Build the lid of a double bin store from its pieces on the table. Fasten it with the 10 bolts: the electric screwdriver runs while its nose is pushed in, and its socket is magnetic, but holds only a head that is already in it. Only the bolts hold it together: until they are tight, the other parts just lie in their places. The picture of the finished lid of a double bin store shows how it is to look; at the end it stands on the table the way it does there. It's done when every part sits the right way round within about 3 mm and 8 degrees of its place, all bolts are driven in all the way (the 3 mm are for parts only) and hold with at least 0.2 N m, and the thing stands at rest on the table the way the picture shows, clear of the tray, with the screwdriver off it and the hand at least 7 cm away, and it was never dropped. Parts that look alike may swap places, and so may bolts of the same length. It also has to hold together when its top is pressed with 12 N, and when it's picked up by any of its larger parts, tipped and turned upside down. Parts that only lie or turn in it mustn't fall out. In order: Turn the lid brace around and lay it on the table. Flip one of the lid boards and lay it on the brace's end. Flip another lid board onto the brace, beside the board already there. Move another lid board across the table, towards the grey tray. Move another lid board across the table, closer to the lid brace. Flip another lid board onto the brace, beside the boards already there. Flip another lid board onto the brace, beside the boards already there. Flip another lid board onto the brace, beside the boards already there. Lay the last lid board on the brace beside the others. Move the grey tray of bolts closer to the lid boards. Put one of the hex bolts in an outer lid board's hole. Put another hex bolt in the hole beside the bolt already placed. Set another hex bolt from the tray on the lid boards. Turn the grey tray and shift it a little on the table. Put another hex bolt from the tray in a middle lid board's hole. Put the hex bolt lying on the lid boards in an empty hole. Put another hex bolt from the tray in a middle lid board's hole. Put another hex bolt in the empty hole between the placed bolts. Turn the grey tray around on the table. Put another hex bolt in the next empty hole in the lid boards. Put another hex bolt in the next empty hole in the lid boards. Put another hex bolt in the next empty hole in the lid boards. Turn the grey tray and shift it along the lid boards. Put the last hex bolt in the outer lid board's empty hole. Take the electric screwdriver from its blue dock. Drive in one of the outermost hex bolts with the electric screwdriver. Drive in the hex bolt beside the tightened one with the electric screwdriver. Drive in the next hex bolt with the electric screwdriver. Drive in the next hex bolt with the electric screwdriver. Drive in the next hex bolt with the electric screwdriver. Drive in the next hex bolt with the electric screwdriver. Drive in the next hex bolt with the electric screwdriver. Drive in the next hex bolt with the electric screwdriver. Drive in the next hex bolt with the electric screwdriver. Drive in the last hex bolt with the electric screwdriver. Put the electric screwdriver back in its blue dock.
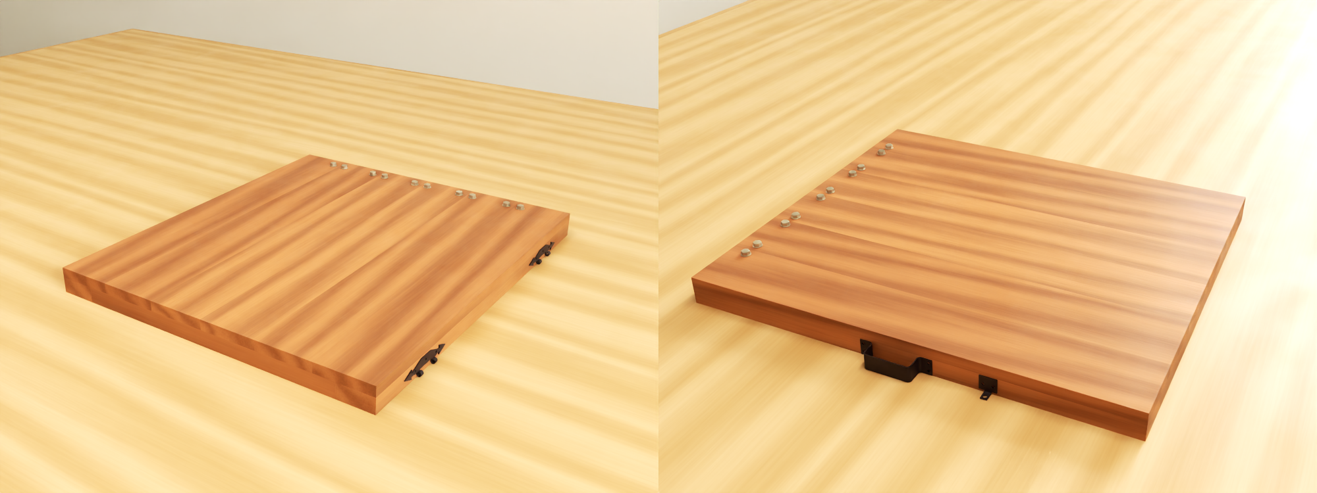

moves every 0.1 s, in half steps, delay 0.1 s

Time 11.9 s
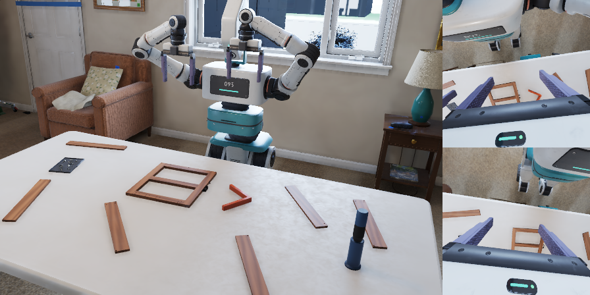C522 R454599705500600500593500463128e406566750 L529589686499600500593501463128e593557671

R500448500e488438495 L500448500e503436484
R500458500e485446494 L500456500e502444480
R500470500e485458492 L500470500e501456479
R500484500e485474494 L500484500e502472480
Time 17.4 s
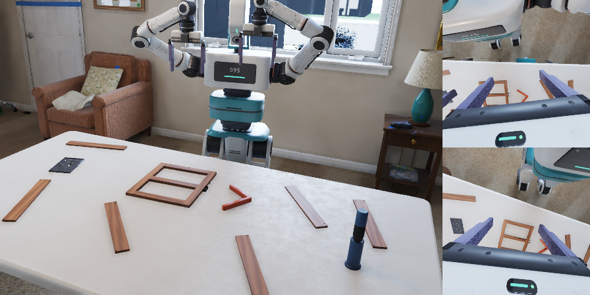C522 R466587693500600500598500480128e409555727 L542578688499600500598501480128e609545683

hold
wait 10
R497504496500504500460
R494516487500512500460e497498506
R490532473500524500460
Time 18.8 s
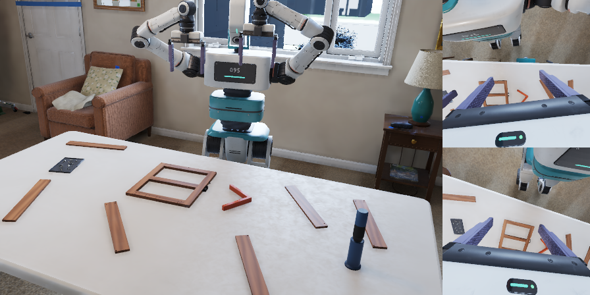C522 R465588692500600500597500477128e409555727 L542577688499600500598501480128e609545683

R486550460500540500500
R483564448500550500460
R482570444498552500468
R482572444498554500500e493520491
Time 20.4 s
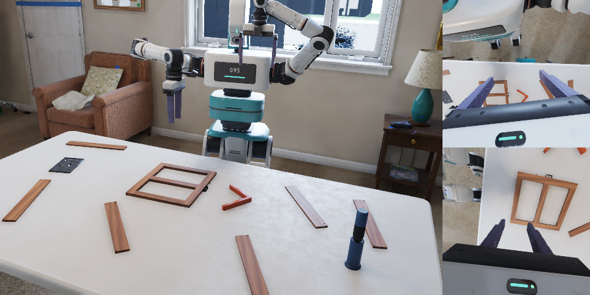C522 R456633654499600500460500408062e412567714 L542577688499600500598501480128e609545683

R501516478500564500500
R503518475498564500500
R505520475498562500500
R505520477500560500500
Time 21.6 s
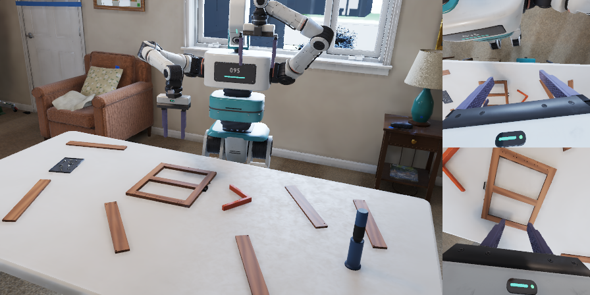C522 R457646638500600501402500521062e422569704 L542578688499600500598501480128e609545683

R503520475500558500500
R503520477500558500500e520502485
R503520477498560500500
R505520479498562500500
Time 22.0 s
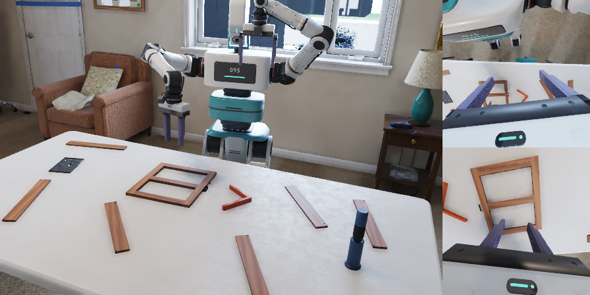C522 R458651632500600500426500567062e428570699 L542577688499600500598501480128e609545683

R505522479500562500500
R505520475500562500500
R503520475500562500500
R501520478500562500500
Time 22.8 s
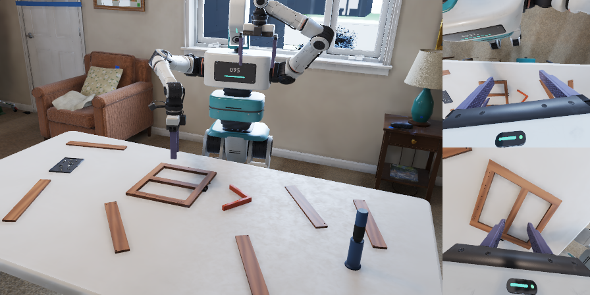C522 R459659623501600500506500600062e436576693 L542578688499600500598501480128e609545683

R502514486500538500500
R501506492500522500500
R501502496500510500500
hold
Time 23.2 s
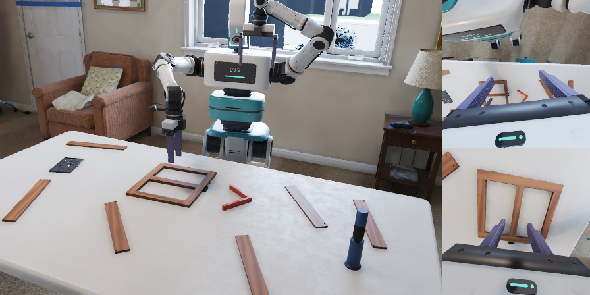C522 R460662620501600501531499595062e441579691 L542578688499600500598501480128e609545683

hold
hold
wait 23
R498504500
R498514500
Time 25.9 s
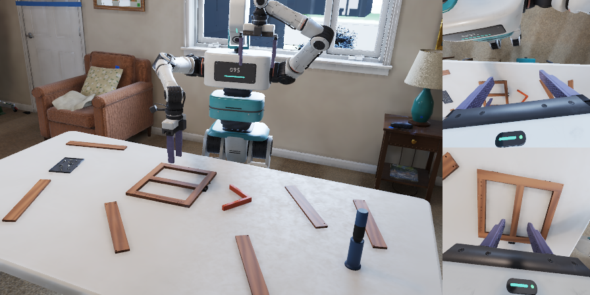C522 R460662620501600501531499595062e441579691 L542578688499600500598501480128e609545683

R496530501
R494554499498500502500
R492574499
R494580501
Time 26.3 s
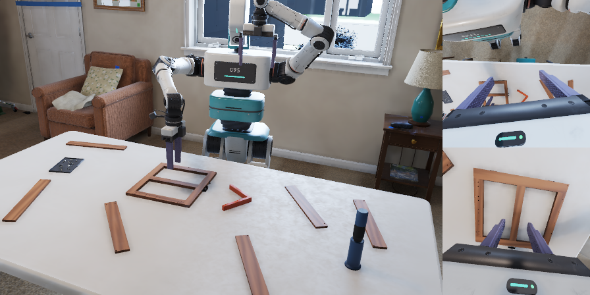C522 R459671620500600500531500595062e441583690 L542578688499600500598501480128e609545683

R494574501
R496564501
R498550500
R498530500
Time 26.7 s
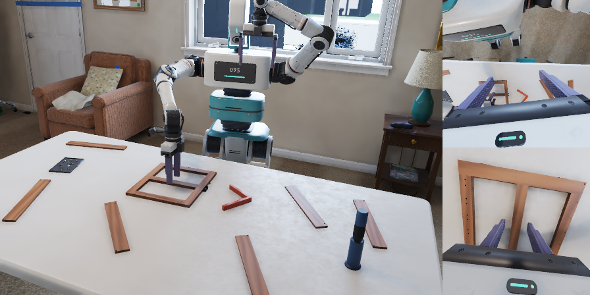C522 R458686620500600500531500595062e442593689 L542578688499600500598501480128e609545683

R500514500
R500504498
R500502500
hold
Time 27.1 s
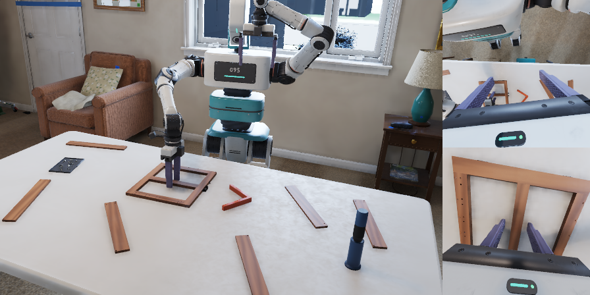C522 R458689620500600500531500595062e443596689 L542578688499600500598501480128e609545683

R500500500500502500460
R500498500500502500460
R500500500500500500460
hold
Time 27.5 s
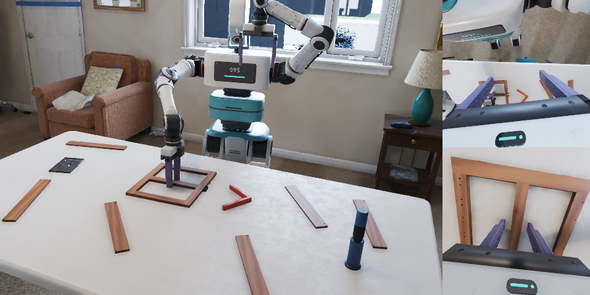C522 R457689620500600500531500595062e443595689 L542578688499600500598501480128e609545683

hold
R500500500500500500467
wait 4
R500498500
R502490500
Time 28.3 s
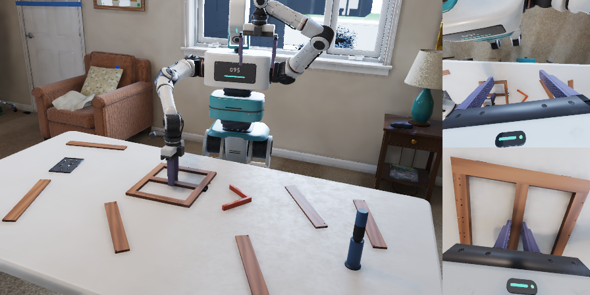C522 R457689620500600500531500595028e443595689 L542578688499600500598501480128e609545683

R502480500
R502464500
R502456502
R502462502
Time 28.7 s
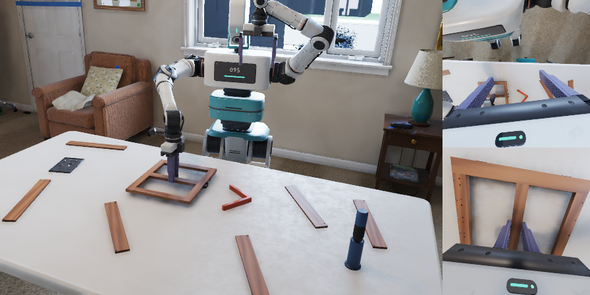C522 R458683620500600500531500595028e441591689 L542578688499600500598501480128e609545683

R500476500
R500488500
hold
hold
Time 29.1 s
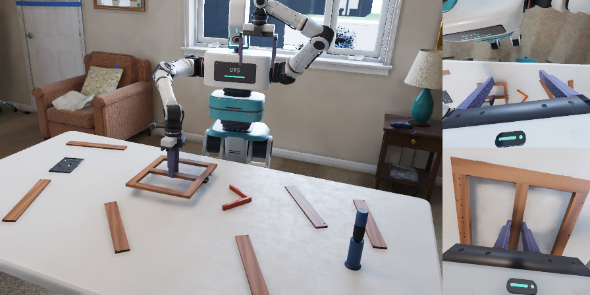C522 R458680620500600500531500595028e441589690 L542578688499600500598501480128e609545683

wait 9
R500498500498498500500
R502498502498488500500
R505498505500476500500
R512498512500462500500
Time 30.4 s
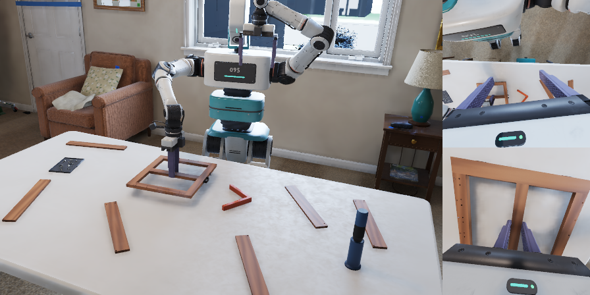C522 R458680621500600500527500596028e440589690 L542578688499600500598501480128e609545683

R517500518500448500500
R517498520500442500500
R517496522500440500500
R517498524500440500500
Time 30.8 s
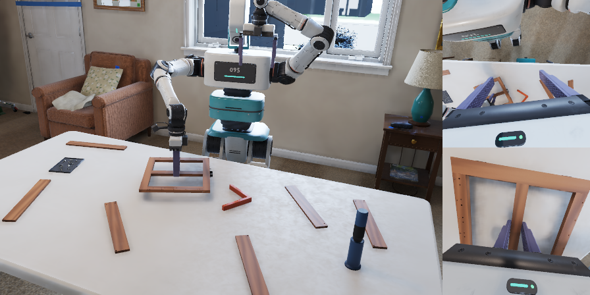C522 R461680624500600500490500599028e437587691 L542578688499600500598501480128e609545683

R518500526500440500500
R519500524500438498500
R521498523500438498500
R521496523500440500500
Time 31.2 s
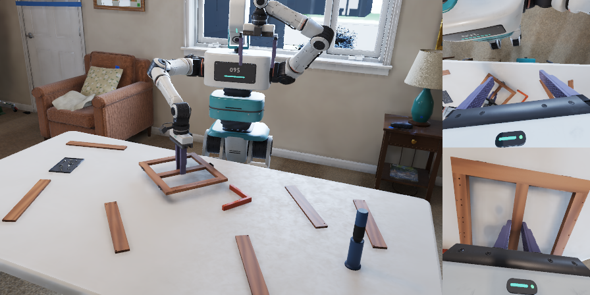C522 R465680630500600500444500583028e434586693 L542578688499600500598501480128e609545683

R521496523500440500500
R517498524500440500500
R517500524500440500500
R517500522500438500500
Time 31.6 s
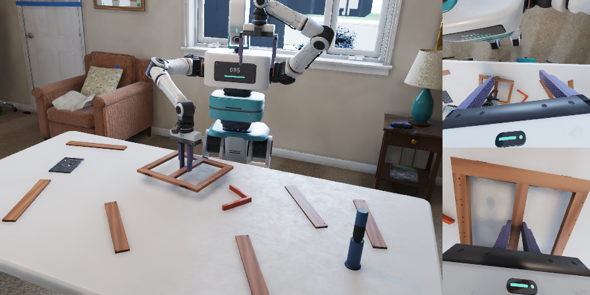C522 R470680636500600500410500543028e431585694 L542578688499600500598501480128e609545683

R519500522502438498500
R517500522502442498500
R515500522500444500500
R515498522500442500500
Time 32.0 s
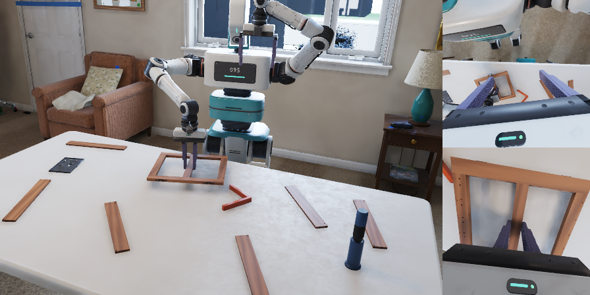C522 R474680640500600500400500502028e430585695 L542578688499600500598501480128e609545683

R517498522500440500500
R517498524500440500500
R517496524500440498500
R517496524502438498500e498494502
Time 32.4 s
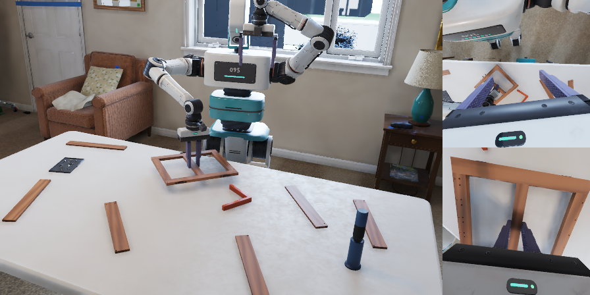C522 R477680645500600500410500456028e429585695 L542578688499600500598501480128e609545683

R516498524502438500500
R517500524500440500500
R517504520500444500500
R512518516502458500500
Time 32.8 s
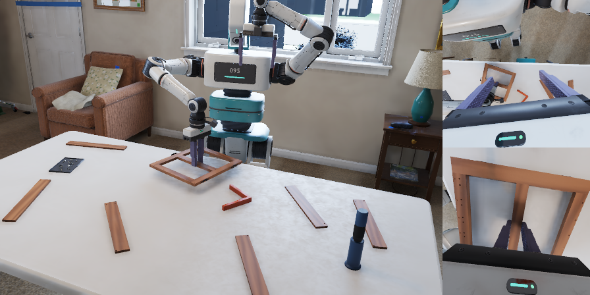C522 R481680650500600500441500419028e428585696 L542578688499600500598501480128e609545683

R508530513502472500500
R505536505500486500500
R502534500
R500522498
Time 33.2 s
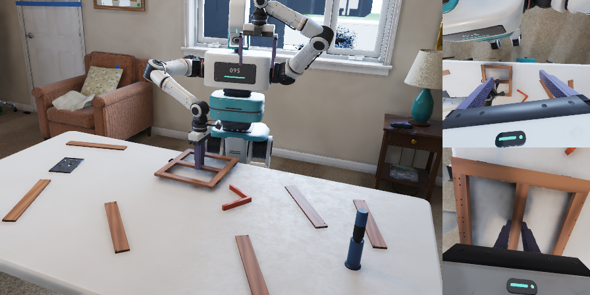C522 R483687653500600500462500408028e429589695 L542578688499600500598501480128e609545683

R500512500500498500526
hold
hold
hold
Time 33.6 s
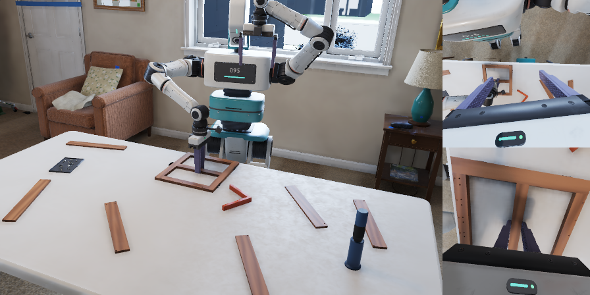C522 R483689652500600500462500407029e430590694 L542577688499600500598501480128e609545683

hold
hold
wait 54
R500494500
R500482500
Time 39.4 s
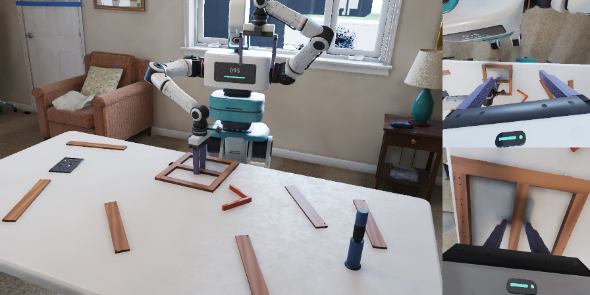C522 R483690652500600500463500407054e430590694 L542578688499600500598501480128e609545683

R502468500
R502456502
R502458502
R500468502
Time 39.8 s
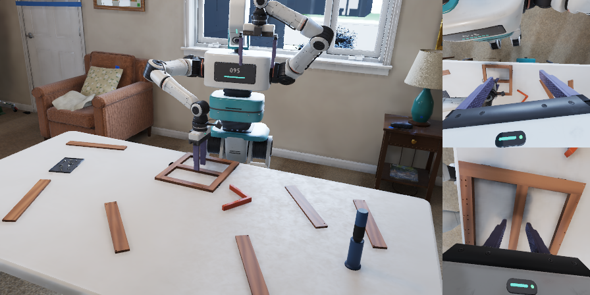C522 R483683652500600500463500407054e429587695 L542578688499600500598501480128e609545683

R500482502
hold
hold
hold
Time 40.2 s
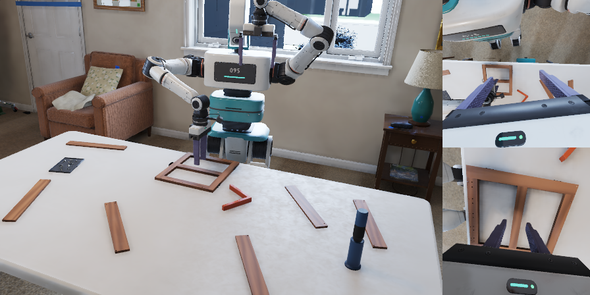C522 R483678653500600500463500407054e428584696 L542578688499600500598501480128e609545683

hold
B500500498
R492500501500502500500 L496500499500502500500 B500500487
R477500509500506500500 L483500496500506500500 B500500470
R458500519500510500500 L469500497500510500500 B500500456
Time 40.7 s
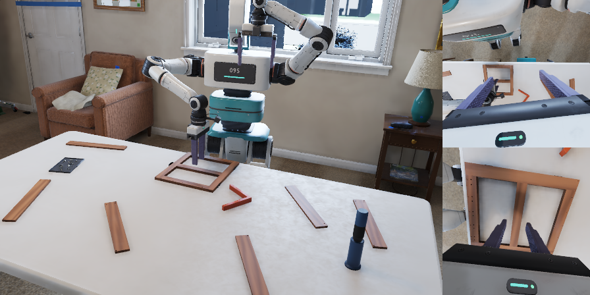C522 R479678654500600500459500409054e427585698 L540578687499600500597501476128e607545681

R457500520500512498500e466488527 L467500498500510500500 B500500451
R472500514 L480500500500508500500 B500500456
R499500502 L500500500500502500500 B500500470
R523500487501494502500 L520500498500494500500
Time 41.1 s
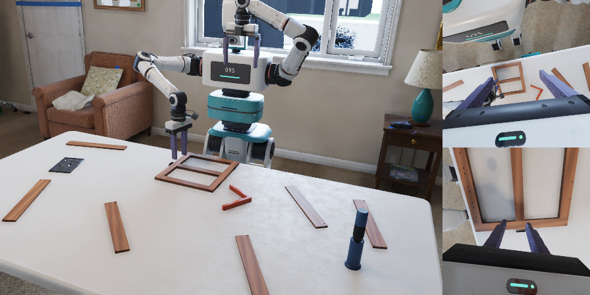C522 R458679666501600500442500419054e413583718 L523578687499600501590501457128e590545671

R540500474501488502500 L533500498500488500500
R538500475501490502500 L531500498501488502500
R522500484500494500500 L517500501
hold
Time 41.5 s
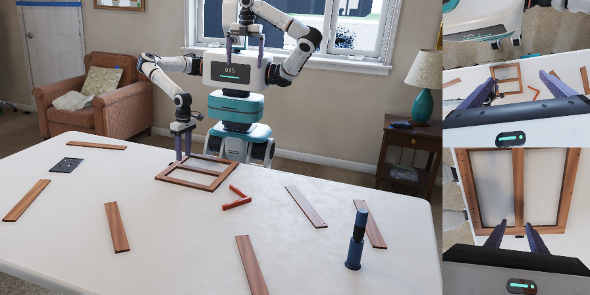C522 R465679662500600500447500415054e417584715 L529578686499600501593502463128e593546670

R502500499 L500500500499500498500
hold
hold
hold
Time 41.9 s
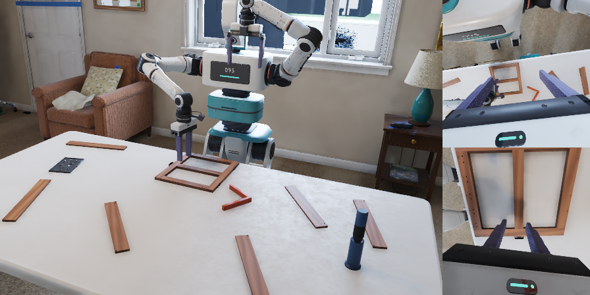C522 R465679662500600500447500415054e418584714 L529578686499600500593501463128e593546670

hold
R500500500
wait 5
R496498501500500500516
R482496510500498500500
R464492520500496500500
R443486531500494500500
R426480539500492500500
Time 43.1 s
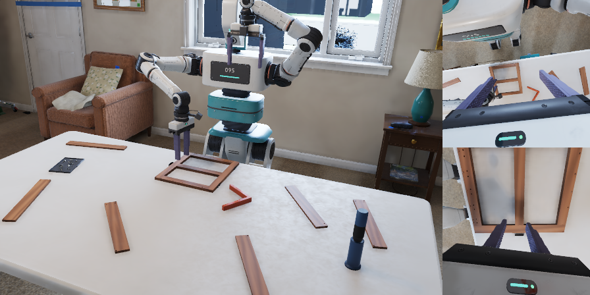C522 R461678664500600500448500414054e415583717 L529578686499600500593501463128e593546670

R415480544500490500500
R412480545500490500500
R414478545503490501500e456488573
R417478544503490501500
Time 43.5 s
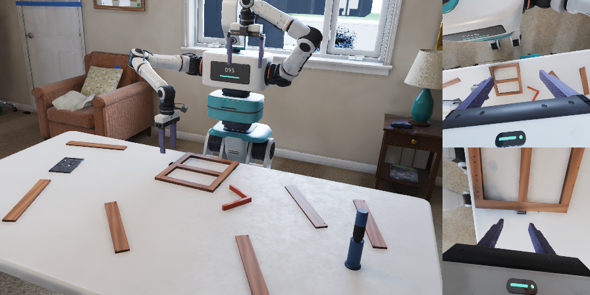C522 R441673675500600499455499410070e400580736 L529578686499600501593501463128e593546670

R415478544503492501500
R410476546500492500500
R410478546500490500500
R412480545503490501500e481502571
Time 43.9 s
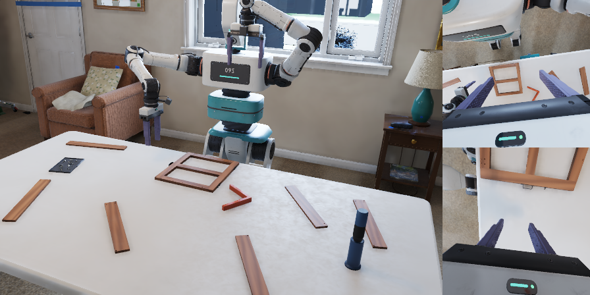C522 R424668683500600499461499408070e394581750 L529578686499600501593501463128e593546670

R411478543503490501500
R410476542501490502500
R409476544501490502500
R412478545501490502500
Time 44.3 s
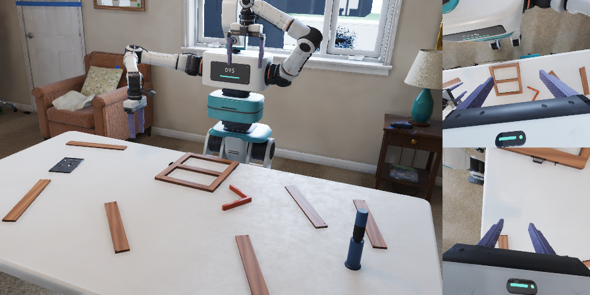C522 R404663693500600499469499405070e391583766 L529578686499600501593501463128e593546670

R417480544503492501500
R419478543503492501500e500504540
R415474544501490502500
R412474547501490502500
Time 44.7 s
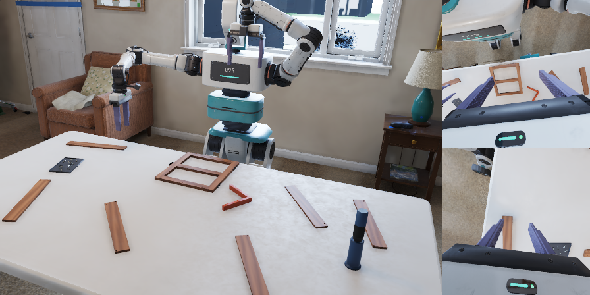C522 R385658703500600500476500403070e390585778 L529578686499600501593501463128e593546670

R414476545501492502500
R424478537500492500500
R443484527500494500500
R463492516501496502500
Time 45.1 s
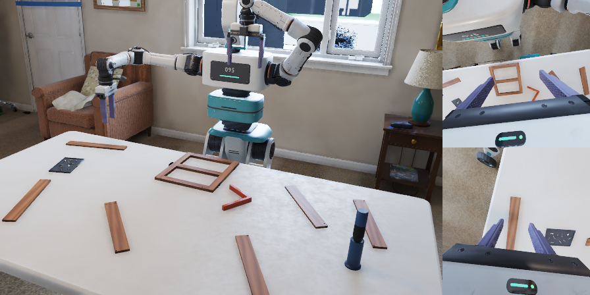C522 R367653713501600499483499402070e390587784 L529578686499600500593501463128e593546669

R483498507
hold
R500500500
hold
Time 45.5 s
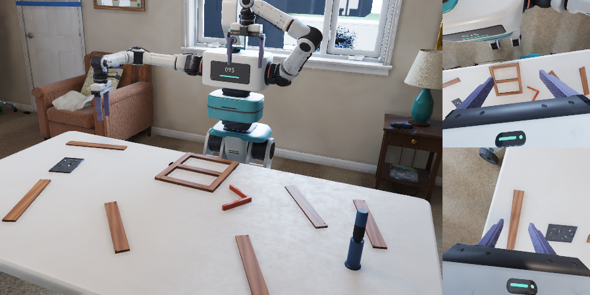C522 R362651715500600499484499401070e390587785 L529578686499600500593501463128e593546669

hold
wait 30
R500502500
R500514500
R498532501
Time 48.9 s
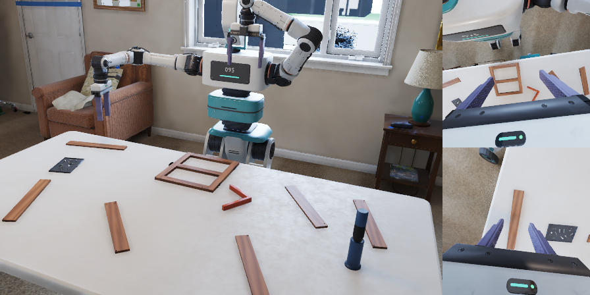C522 R362652715500600499484499401070e390587785 L529578686499600500593501463128e593546669

R498558501
R498578501
R499586503
R499586504
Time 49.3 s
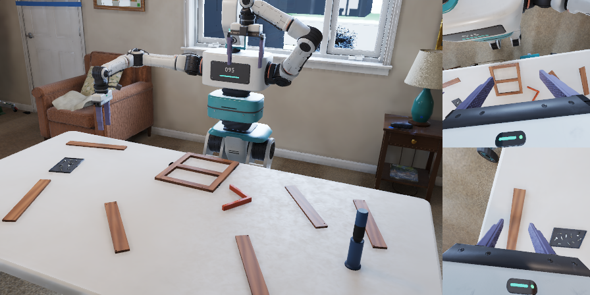C522 R362666715500600500484500401070e390589784 L529578686499600500593501463128e593546669

R499580504
R497574503
R494562502
R496548501
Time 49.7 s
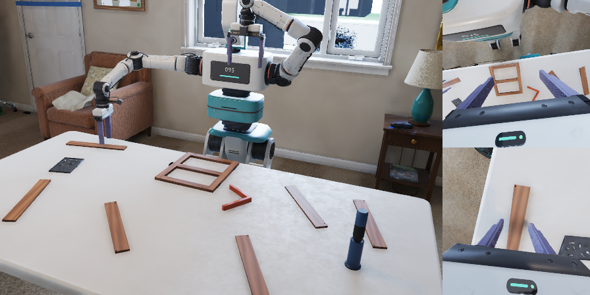C522 R361685716500600500484500401070e390593781 L529578686499600500593501463128e593546670

R497530499
R497514499
R500504500
hold
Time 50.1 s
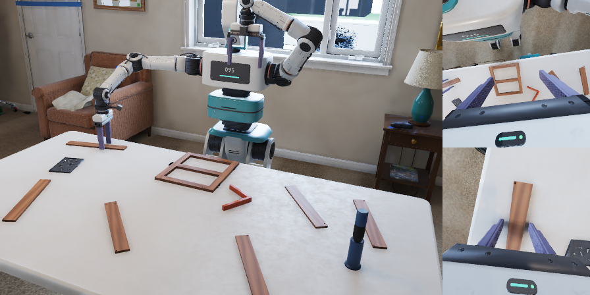C522 R361689716500600500484500401070e390594779 L529578686499600500593501463128e593546669

hold
R500500500500500500461
hold
hold
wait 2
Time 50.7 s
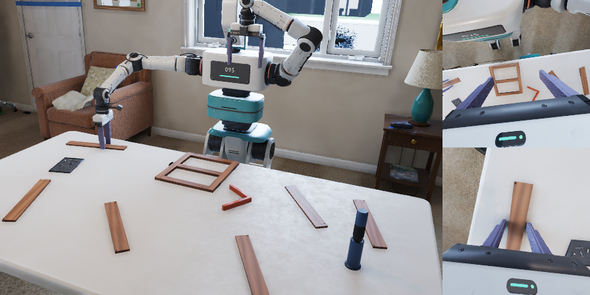C522 R361689716500600500484500401047e390594780 L529578686499600500593501463128e593546669

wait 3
R500498500
R500494500
R499486498
R499476498
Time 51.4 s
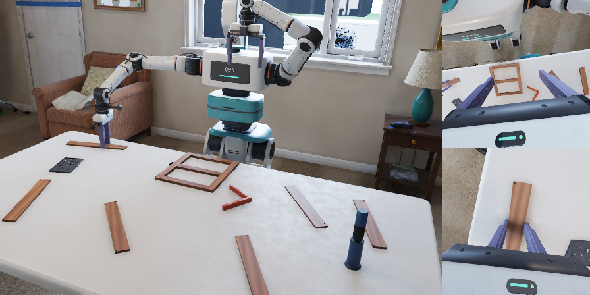C522 R361688716500600500484500401044e390593780 L529578686499600500593501463128e593546670

R499468498
R497462499
R498462501
R500472500
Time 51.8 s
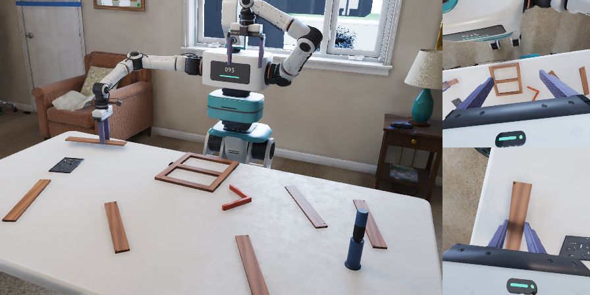C522 R360682716500600500484499401044e390593782 L529578686499600500593501463128e593546670

R500486500
R498494501
hold
hold
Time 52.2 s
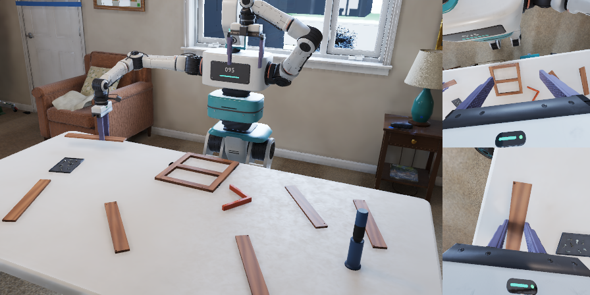C522 R360678716500600500484500401044e390592782 L529578686499600500593501463128e593546670

hold
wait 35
R506498498502502499500 L496502501503500503460
R519492494504506494500 L483510506507498510460e514502504
R536482486506510487500e498488475 L464522514515496520460e523510501
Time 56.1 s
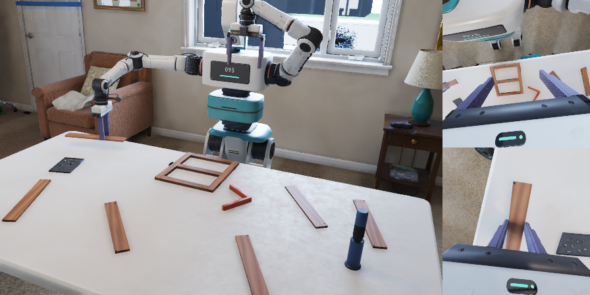C522 R362678715502600501482502402044e390592781 L527579687496600503593505464127e595546670

R553474475511518482500 L440534524526496534460
R567464466515522476500 L424542527533494544461
R583456458518524471500 L419542524536494545500
R591448456517526469500 L418542526536494547500
